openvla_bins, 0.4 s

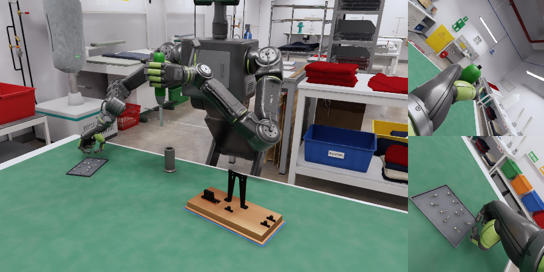R -450 73 1307, -1 93 36, -99 4 -12, 4, tips 18 33 107, 18 60 108, 6 44 75, -10 40 66, -21 39 60. L -199 -209 977, -100 -7 -7, -5 -22 97, 0, tips 35 -62 104, 20 -35 70, 5 -35 71, -9 -30 67, -21 -29 65. Base. Camera 562, 1 -93 -36

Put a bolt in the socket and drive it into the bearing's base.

127 142 124 126 95 116 9 128 128 128 128 128 128 128 128 128 128 128 128 128 128 128 128 128 128 128 128 128 0 128 128 128 128 128 128 128 128 128 128 128 128 128 128 128 128 128 128
